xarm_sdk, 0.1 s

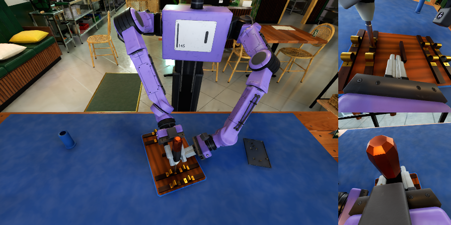R 688 -42 126, 80 37 -48, 42 -91 1, 35. L 597 -23 21, 23 -86 -46, -97 -26 0, 4. Base. Camera 989 -58 634, -74 -5 -68, -9 100 2
right.set_servo_cartesian([687.7, -42.3, 126.3, 179.3, -61.3, 25.7])
right.set_gripper_position(318)
left.set_servo_cartesian([596.8, -23.1, 21.3, 179.9, -62.5, -74.9])
left.set_gripper_position(32)
base.move(0.0, 0.0, 0.0)

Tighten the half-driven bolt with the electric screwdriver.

right.set_servo_cartesian([688.6, -41.4, 120.5, 179.7, -60.9, 25.3])
right.set_gripper_position(236)
left.set_servo_cartesian([596.9, -22.9, 17.2, 179.5, -62.0, -74.6])
left.set_gripper_position(61)
